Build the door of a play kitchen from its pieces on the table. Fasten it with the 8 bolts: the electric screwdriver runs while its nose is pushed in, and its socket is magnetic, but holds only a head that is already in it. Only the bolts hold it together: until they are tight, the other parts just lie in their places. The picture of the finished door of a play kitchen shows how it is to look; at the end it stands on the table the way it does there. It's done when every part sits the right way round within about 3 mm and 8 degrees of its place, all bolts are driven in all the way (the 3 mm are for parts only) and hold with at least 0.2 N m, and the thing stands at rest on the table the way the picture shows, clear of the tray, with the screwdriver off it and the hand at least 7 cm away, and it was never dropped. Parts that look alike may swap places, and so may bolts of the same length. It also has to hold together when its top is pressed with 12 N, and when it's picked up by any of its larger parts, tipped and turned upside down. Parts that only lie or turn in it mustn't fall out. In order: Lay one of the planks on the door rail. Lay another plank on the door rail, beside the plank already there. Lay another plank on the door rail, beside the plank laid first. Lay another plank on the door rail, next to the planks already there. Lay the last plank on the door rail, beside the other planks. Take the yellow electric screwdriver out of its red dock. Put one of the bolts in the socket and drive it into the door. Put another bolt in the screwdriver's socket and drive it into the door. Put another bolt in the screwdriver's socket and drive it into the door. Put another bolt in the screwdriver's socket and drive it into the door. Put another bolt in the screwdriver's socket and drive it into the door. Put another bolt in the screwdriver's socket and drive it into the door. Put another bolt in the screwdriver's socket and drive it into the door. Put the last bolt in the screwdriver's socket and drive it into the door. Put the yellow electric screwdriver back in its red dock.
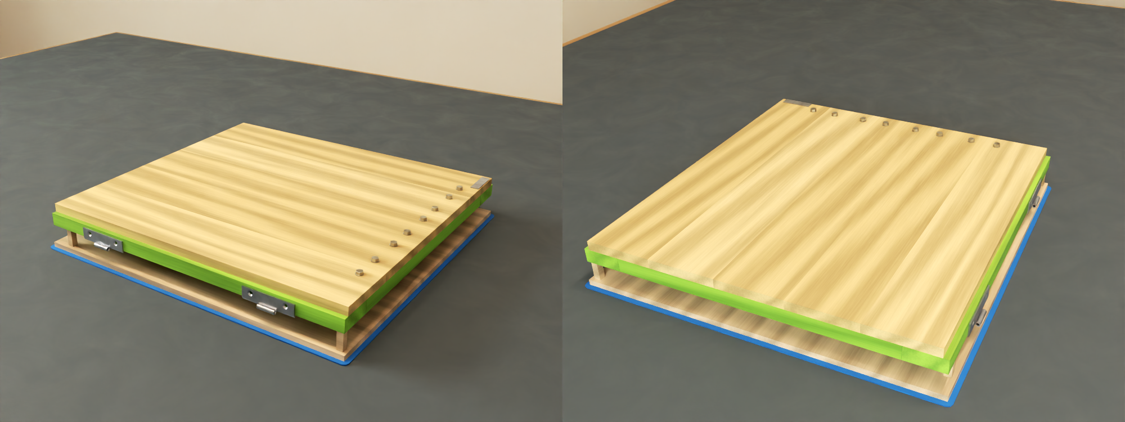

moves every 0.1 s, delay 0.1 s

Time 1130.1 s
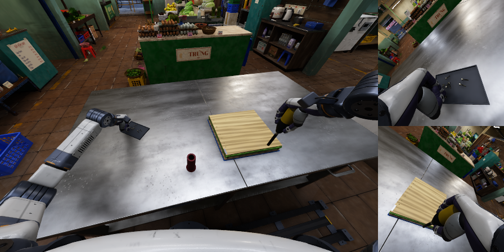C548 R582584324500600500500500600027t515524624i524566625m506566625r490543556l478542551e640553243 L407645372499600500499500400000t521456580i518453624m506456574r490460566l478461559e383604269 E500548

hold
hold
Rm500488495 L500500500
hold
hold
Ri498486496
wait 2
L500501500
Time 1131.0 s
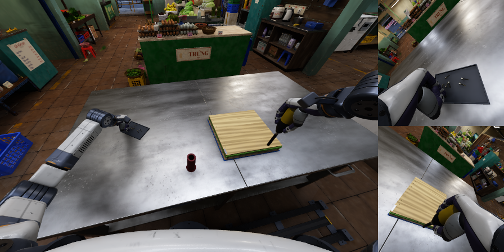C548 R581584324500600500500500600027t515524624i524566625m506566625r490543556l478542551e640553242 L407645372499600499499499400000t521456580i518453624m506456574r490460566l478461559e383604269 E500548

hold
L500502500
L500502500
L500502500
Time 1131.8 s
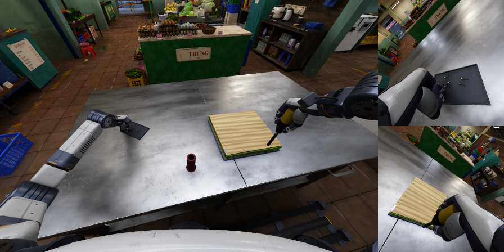C548 R581584324500600500500500600027t515524624i524566625m506566625r490543556l478542551e640553243 L407647373499600500499500400000t521456580i518453624m506456574r490460566l478461559e384605269 E500548

hold
hold
hold
Li500498501
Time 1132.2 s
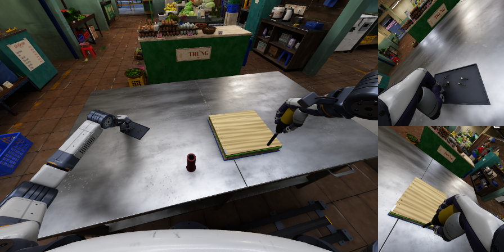C548 R582584324500600500500500600027t515524624i524566625m506566625r490543556l478542551e640553242 L407647372499600500499500400000t521456580i518454624m506456574r490460566l478461559e383605269 E500548

hold
hold
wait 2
Li499499500
hold
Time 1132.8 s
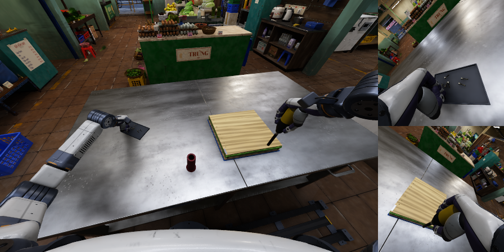C548 R581584324500600500500500600027t515524624i524566625m506566625r490543556l478542551e640553243 L407647372499600500499500400000t521456580i517453624m506456574r490460566l478461559e383605269 E500548

L499499499
L498499498
L497499497i500498501
L497500497
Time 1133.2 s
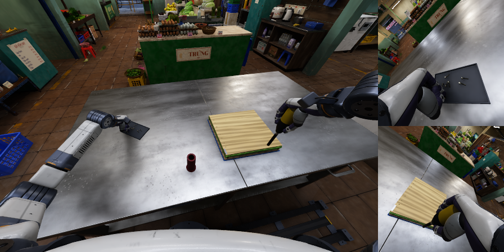C548 R581584324500600500500500600027t515524624i524566625m506566625r490543556l478542551e640553242 L406646372499600500499500400000t521456580i517454624m506456574r490460566l478461559e383604268 E500548

L497500497
L498499497
L499497498
L501494500
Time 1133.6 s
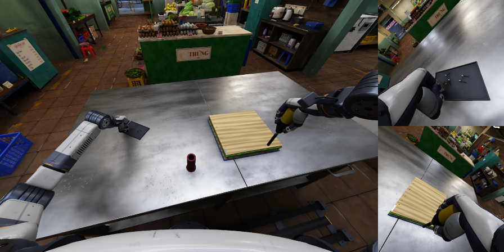C548 R581584324500600500500500600027t515524624i524566625m506566625r490543556l478542551e640553242 L405646371499600500499500400000t521456580i518452625m506456574r490460566l478461559e382604267 E500548

L502489501
L502483501
L500478501
L500479500
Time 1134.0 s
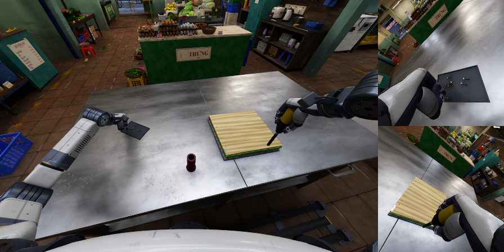C548 R582584324500600500500500600027t515524624i524566625m506566625r490543556l478542551e640553242 L406639371499600500499500400000t521456580i518452625m506456574r490460566l478461559e381602268 E500548

L500488500
hold
hold
hold
Rt503529490
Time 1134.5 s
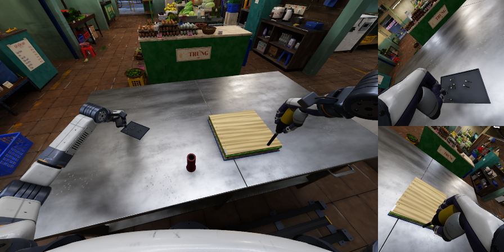C548 R581584324500600500500500600027t516524624i524566625m506566625r490543556l478542551e640553243 L406636371499600500499500400000t521456580i518452625m506456574r490460566l478461559e381601269 E500548

hold
hold
hold
Rm500488496
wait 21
Lt500500502i499497501
Lt500501516i498483504
Lt497517537i497465504
Lt495545540i499454500l501500500
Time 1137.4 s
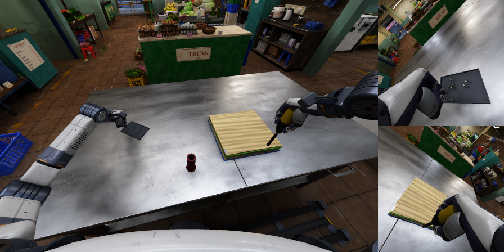C548 R581584324500600500500500600027t516524624i524566625m506566626r490543556l478542551e640553242 L406637371499600500499500400000t521456585i517447626m506456574r490460566l478461559e381601269 E500548

Lt495551525i500460495
Lt497538507i500476495
Lt499518498i500489497
Lt500507498
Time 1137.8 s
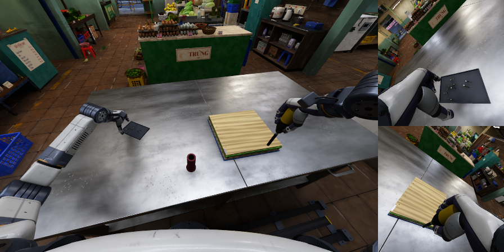C548 R582584324500600500500500600027t516524624i524566625m506566626r490543556l478542551e640553242 L406637371499600500499500400066t515508624i515398625m506456574r490460566l478461560e381601269 E500548

hold
hold
hold
hold
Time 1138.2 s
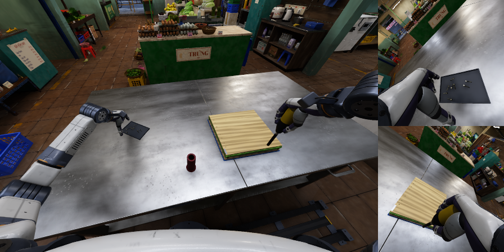C548 R582584324500600500500500600027t516524624i524566625m506566626r490543556l478542551e640553242 L406636371499600500499500400072t515512623i515394624m506456574r490460566l478461560e381601269 E500548

Lt500496502i500502501
L499494501500498500500t500484501i500511502
L499487502501494500500t500483498i500511501
Rm500488495 L498487503502489500500t500487496i500513497
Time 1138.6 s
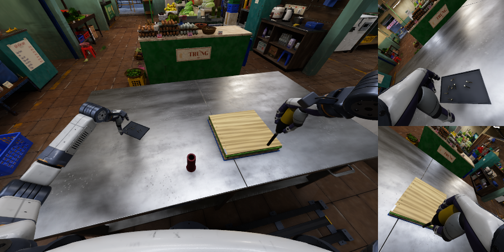C548 R582584324500600500500500600027t516524624i524566625m506566626r490543556l478542551e640553242 L406635371499600500501501400058t515502624i515402626m506456574r490460566l478461560e381601269 E500548

L498494503502485500500t500491491i500511491
L497499504502482500500t501489485i501514483
L497501504502481500500t501489487i501511486
Rm499488495 L497502504502481501500t500489492i501510492
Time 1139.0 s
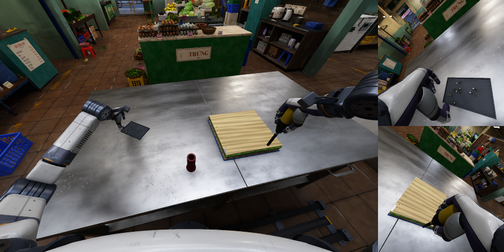C548 R582584324500600500500500600027t516524624i524566625m506566625r490543556l478542551e640553242 L404633373499600504527504404030t517484609i516422610m506456574r490460566l478461560e384603271 E500548

L497504504502482501500t500490497i501510498
L497511504501484501500t501488499i501512500
L498520504501489501500i501512500
L499525503501494501500t501495500i501505500
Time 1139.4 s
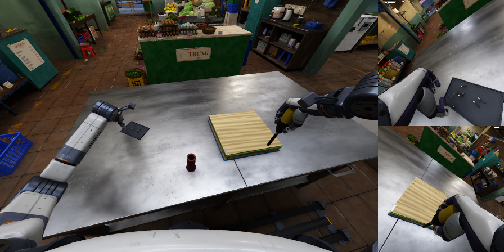C548 R581584324500600500500500600027t516524624i524566625m505566625r490543556l478542551e640553243 L403637375497600505548506412011t517471607i517435608m506456574r490460566l478461560e389607274 E500548

L499525500t501497500i501505500
L500517499t500499500i500502499
L500508499500500500500t500502498i501507497m500500499r500500499l500500499
Lt500495496i502511495m500500497r500500497l501500497
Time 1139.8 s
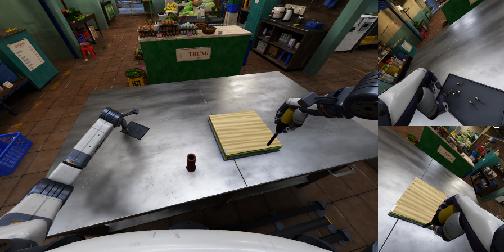C548 R581584324500600500500500600027t516524624i524566625m505566625r490543556l478542551e640553243 L403644375497600506550507413006t518469607i518439608m506456574r490460566l478461559e391609273 E500548

Lt501489494i503513493m500500497
Lt501490496i501508496m500500497r500500497l501499497
Lt500502502i498491505m500500503r500500502l500500502
Lr500500502l500500502
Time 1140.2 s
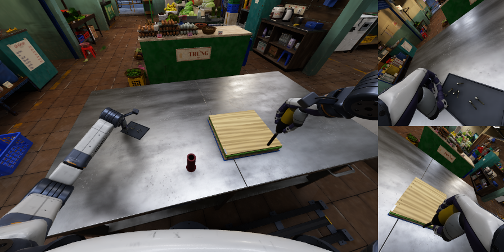C548 R581584324500600500500500600027t516524624i524566625m505566625r490543556l478542551e640553242 L403644375497600506550507413000t518462603i520448604m506457571r490460563l479460557e391610272 E500548

Lt499504504m500500502l500501502
Lm500500501r500500501l500500501
Ll500500501
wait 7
Rt502529490
hold
hold
hold
